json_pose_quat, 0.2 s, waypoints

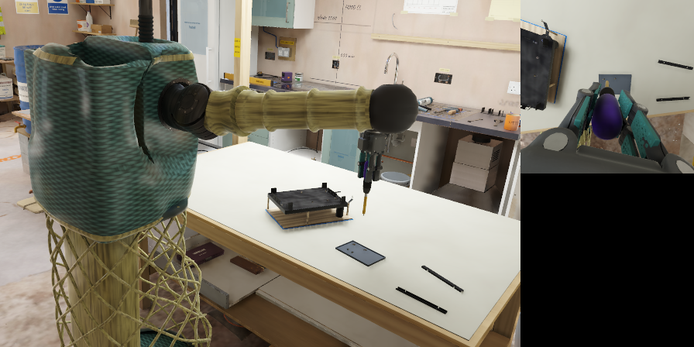R 591 -551 278, 0 -1 -100, -46 -89 1, 32. Base. Camera -806 -1198 800, 73 59 -34, 64 -77 4
{"arm": {"position": [0.591, -0.551, 0.278], "rotation": [0.004, 0.971, -0.238, 0.001], "gripper": 0.032}, "base": [0.000, 0.000, 0.000]}

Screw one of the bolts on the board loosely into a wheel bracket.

{"arm": {"position": [0.597, -0.538, 0.285], "rotation": [0.002, 0.972, -0.236, 0.006], "gripper": 0.000}}
